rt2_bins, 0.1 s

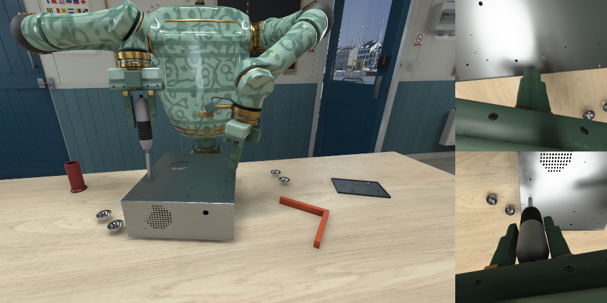R 452 -163 253, 9 1 -100, -3 100 0, 36. L 489 50 142, -11 -19 -98, -87 49 0, 0. Base. Camera 981 -32 364, -93 13 -35, 14 99 -1

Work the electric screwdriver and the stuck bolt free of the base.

0 127 127 128 128 128 138 172 128 128 128 128 128 128 254 128 128 128
